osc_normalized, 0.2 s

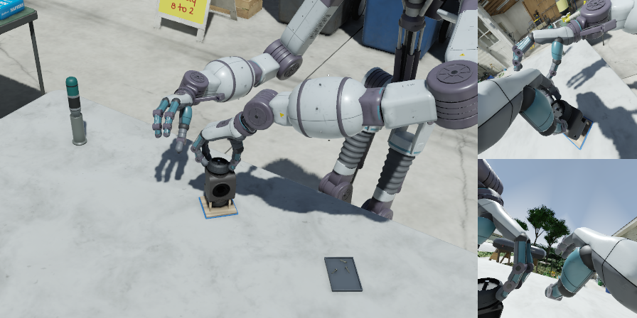R 757 -163 212, 61 58 -54, 59 13 80, 84, tips 21 6 153, 34 110 155, 9 110 154. L 671 -60 160, -3 -5 -100, -53 85 -3, 54, tips 22 -20 153, 34 -94 154, 9 -95 154. Base. Camera 1482 913 1112, -54 -59 -60, -76 64 5

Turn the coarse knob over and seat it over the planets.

[0.000, 0.000, 0.000, 0.000, 0.000, 0.000, -0.41, 0.000, 0.000, 0.000, 0.000, 0.000, 0.000, 0.000, 0.000, 0.000, -0.002, -0.004, 0.003, -0.004, 0.011, -0.010, 0.39, 0.000, 0.000, 0.000, 0.000, 0.000, 0.000, 0.000, 0.000, 0.000, 0.000, 0.000, 0.000]
